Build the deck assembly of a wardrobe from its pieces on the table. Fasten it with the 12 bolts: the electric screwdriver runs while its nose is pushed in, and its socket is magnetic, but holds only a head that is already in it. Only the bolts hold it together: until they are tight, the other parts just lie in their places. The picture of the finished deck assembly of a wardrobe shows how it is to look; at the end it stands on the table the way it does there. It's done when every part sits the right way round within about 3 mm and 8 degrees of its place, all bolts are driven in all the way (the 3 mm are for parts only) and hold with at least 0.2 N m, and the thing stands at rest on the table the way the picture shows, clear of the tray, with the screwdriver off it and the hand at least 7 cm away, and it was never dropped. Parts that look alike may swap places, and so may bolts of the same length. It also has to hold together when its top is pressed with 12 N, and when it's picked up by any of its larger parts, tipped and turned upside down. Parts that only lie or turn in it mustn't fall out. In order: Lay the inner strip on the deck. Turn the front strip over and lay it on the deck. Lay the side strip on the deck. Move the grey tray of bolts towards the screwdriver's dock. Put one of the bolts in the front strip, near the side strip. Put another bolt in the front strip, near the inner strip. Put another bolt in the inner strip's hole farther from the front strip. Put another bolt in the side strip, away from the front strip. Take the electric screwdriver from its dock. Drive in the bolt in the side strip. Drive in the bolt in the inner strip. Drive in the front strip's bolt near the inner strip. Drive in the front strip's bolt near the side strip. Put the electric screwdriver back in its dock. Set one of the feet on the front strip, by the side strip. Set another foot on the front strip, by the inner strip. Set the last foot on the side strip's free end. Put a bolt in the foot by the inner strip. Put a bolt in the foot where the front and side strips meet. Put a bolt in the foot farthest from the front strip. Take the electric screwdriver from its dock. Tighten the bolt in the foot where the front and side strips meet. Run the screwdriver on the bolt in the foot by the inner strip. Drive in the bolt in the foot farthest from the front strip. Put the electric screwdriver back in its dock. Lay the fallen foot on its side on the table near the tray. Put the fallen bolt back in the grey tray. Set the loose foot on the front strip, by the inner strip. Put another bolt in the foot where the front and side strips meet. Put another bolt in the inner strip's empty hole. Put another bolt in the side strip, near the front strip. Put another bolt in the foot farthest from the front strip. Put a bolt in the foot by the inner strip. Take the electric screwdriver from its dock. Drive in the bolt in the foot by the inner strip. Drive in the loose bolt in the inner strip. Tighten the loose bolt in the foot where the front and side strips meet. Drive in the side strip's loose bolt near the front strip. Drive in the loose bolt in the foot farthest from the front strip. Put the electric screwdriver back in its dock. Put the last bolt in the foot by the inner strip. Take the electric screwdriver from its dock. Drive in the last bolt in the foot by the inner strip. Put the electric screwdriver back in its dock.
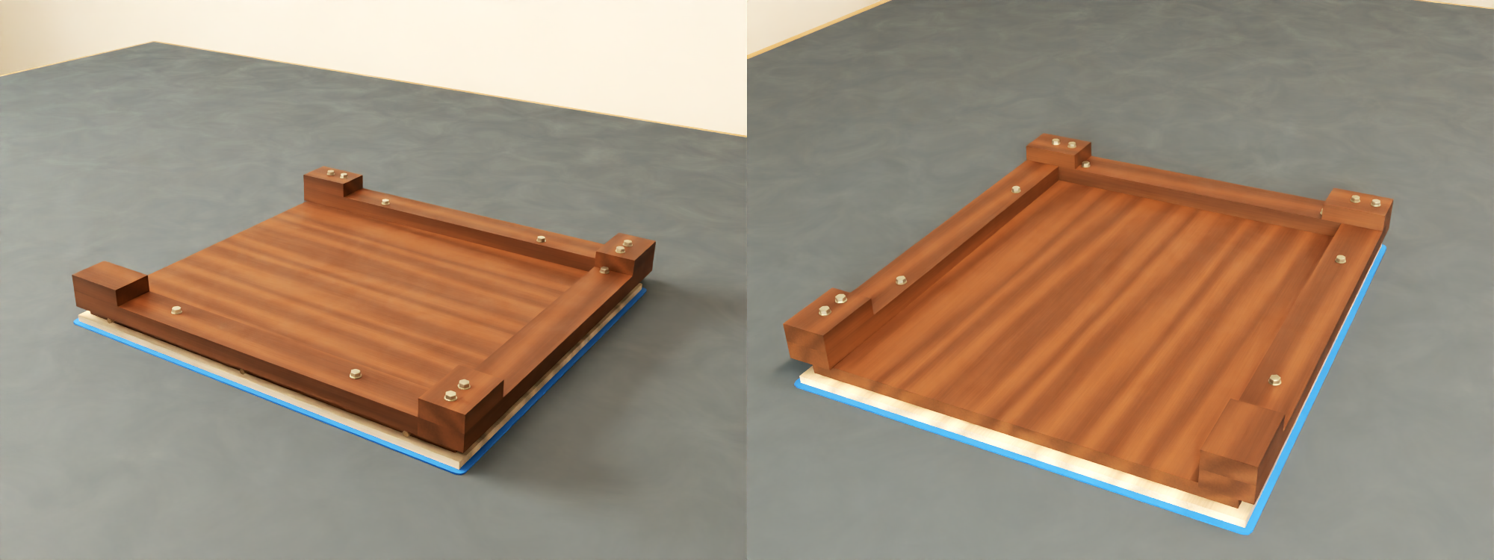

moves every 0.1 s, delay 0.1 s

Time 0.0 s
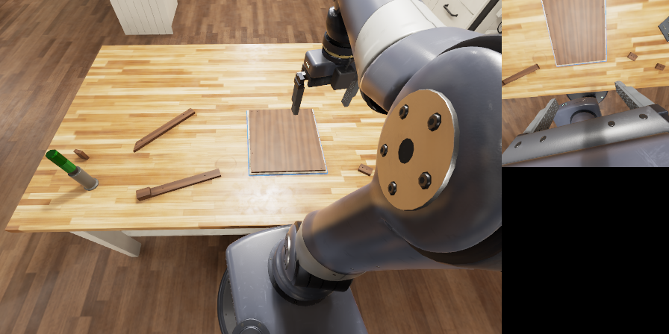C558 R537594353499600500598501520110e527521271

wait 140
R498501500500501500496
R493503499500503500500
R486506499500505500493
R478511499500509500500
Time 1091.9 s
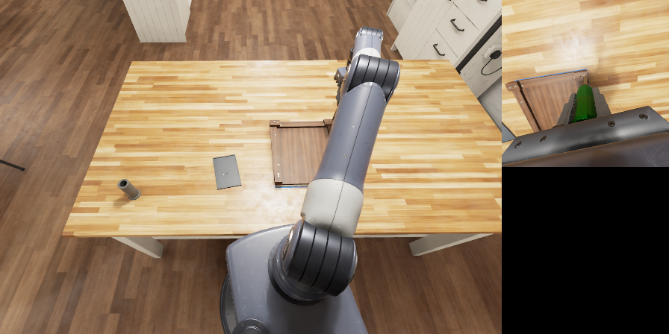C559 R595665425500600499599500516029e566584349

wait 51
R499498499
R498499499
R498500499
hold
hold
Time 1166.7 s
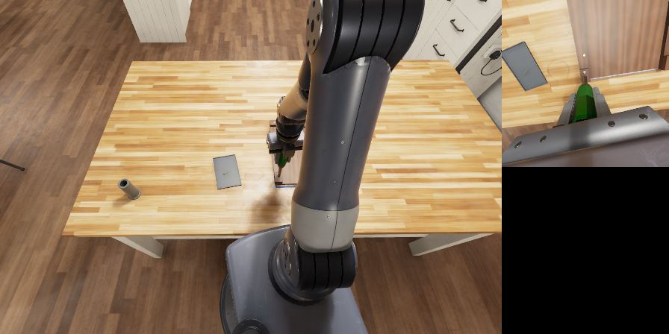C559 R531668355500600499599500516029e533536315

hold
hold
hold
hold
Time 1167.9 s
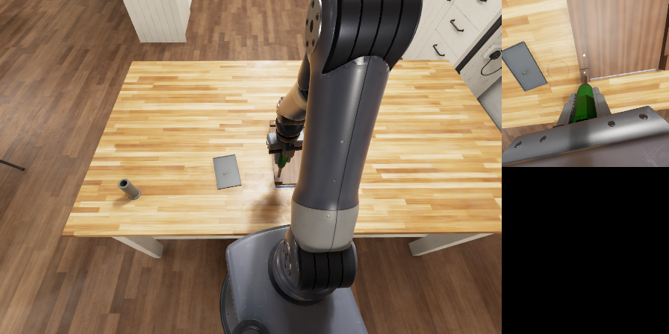C559 R531669355500600499599500515029e533536315

hold
R501504499
hold
hold
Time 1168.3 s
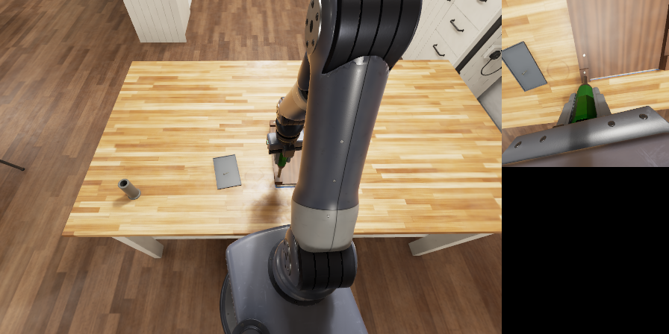C559 R531669355500600499599500516029e533536315

hold
R500504499
hold
hold
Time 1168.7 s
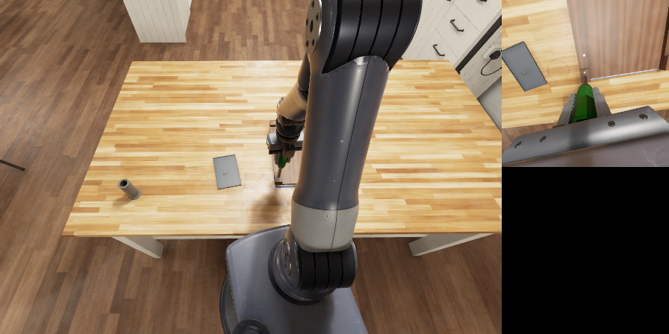C559 R531669355500600499599500515029e533536315

R501504500
hold
hold
R500504499
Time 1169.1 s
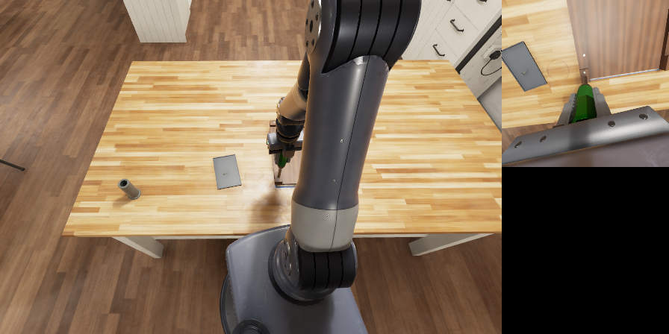C559 R531669355500600499599500516029e533537315

hold
hold
R501504499
hold
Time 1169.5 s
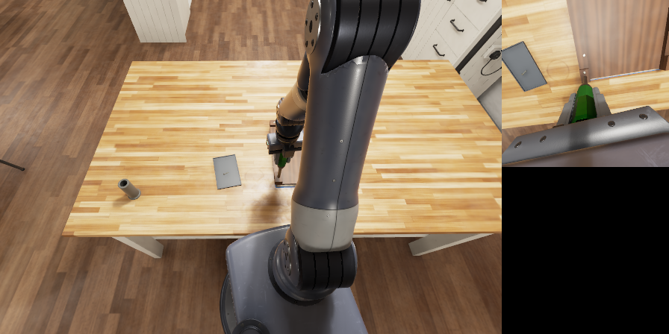C559 R531669355500600499599500515029e533537315

hold
R500504499
hold
hold
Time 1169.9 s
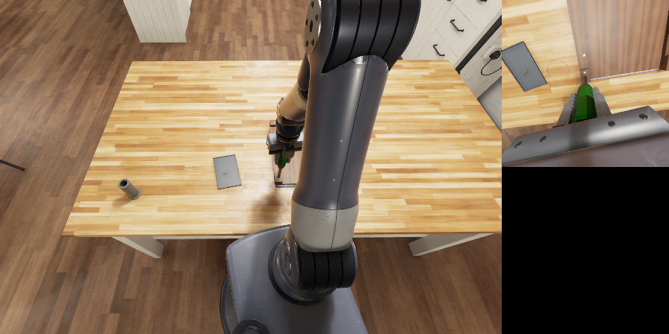C559 R531670355500600499599500515029e533537316

R501504499
hold
hold
R500505499
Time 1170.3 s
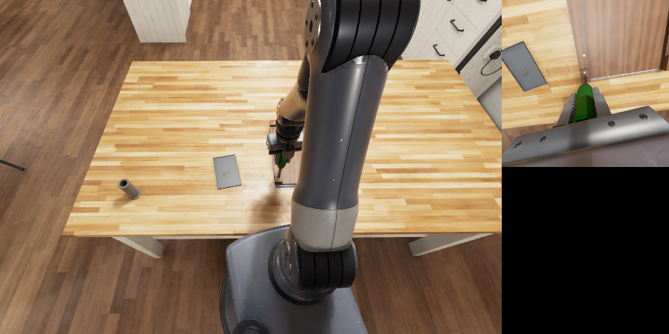C559 R531670355500600499599500516029e533537316

hold
R501504500
hold
hold
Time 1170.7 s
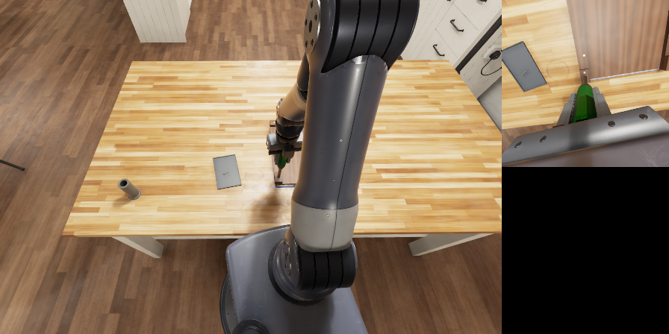C559 R531670355500600499599500516029e533537316

R500504499
hold
hold
R501504499
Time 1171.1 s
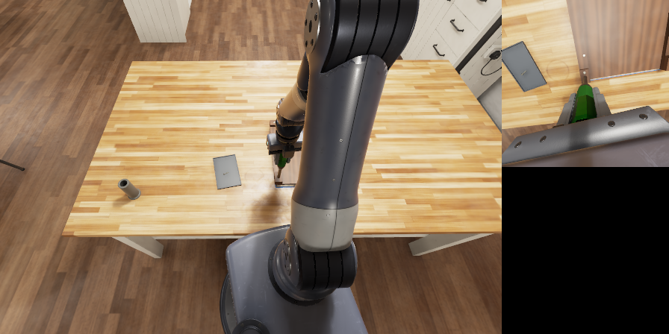C559 R531670355500600499599500515029e533537316

hold
hold
hold
hold
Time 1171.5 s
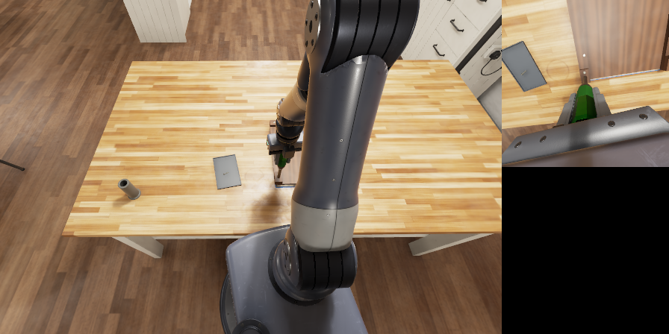C559 R531670355500600499599500516029e533537316

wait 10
R500502500
R500499500
R500494500
R498490500
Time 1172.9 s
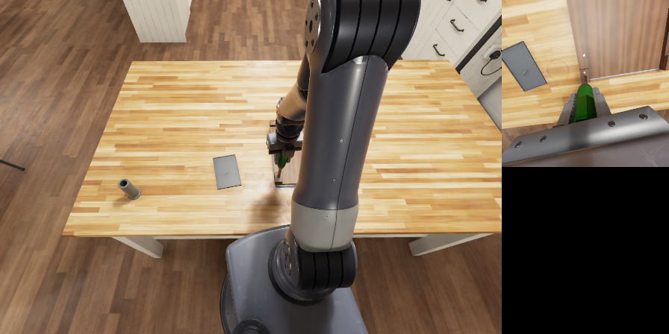C559 R531669355500600499599500516029e533537315

R491488499
R481488497
R468490495
R458492495
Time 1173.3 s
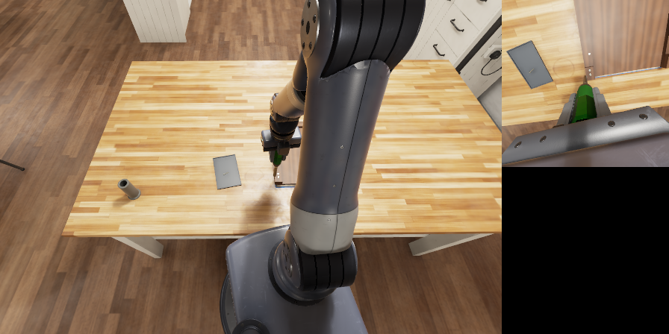C559 R525665355500600499599500515029e531534311

R454492496
R452492496
R451492495500500501500
R452492495
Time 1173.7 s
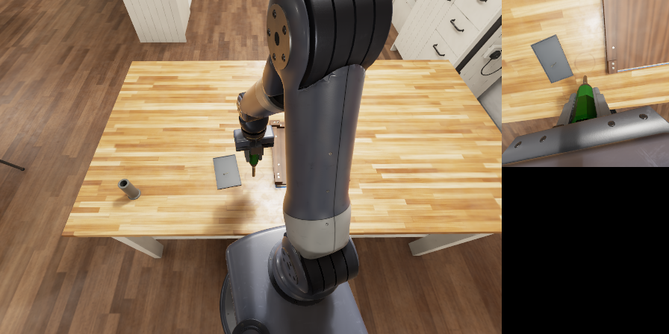C559 R505662352501600499599499516029e522534308

R451492494
R450492494
R450493495
R449493496
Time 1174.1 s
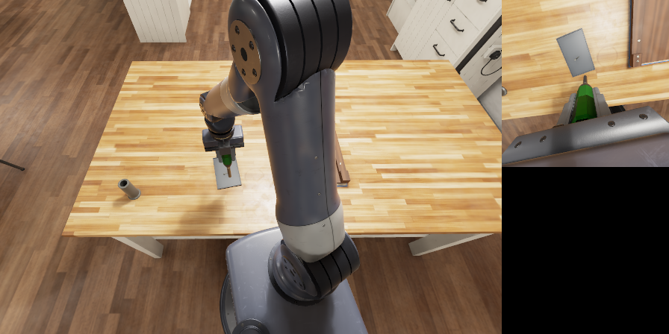C559 R483658350501600499599499516029e513535306

R448494496
R449495496
R449495495
R451495494
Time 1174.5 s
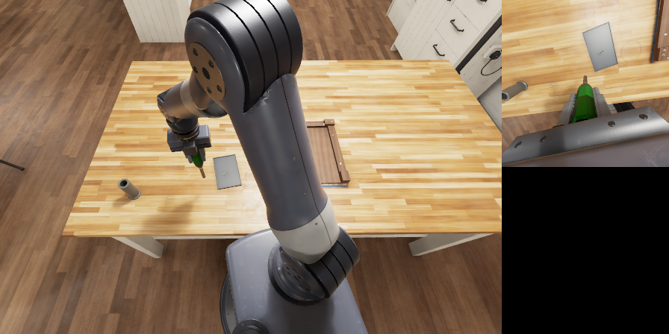C559 R460656348501600499599499516029e503538305

R450494494
R450492495
R450491495
R452492496501500501500
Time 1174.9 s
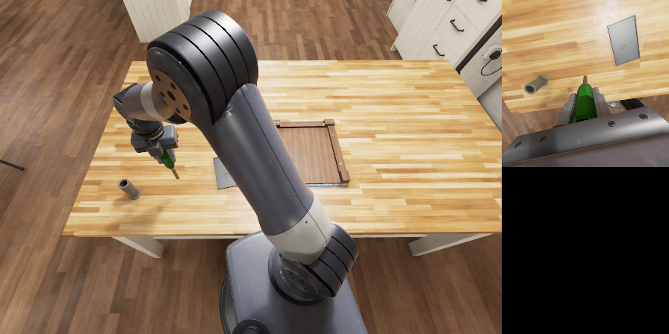C559 R438654346501600499599499516029e492544305

R452493497
R450493496500500501500
R450492496
R451492495
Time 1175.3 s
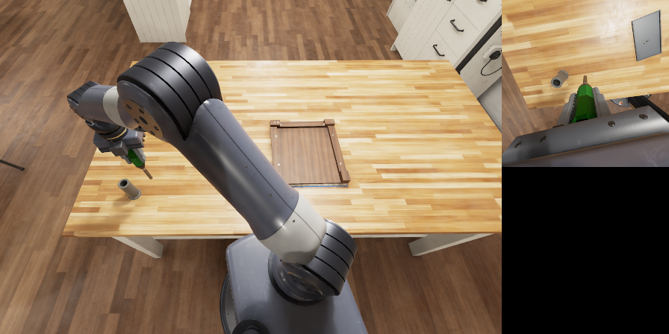C559 R416651344501600499599500516029e481552305

R452494495
R459496495
R472496497
R484496498
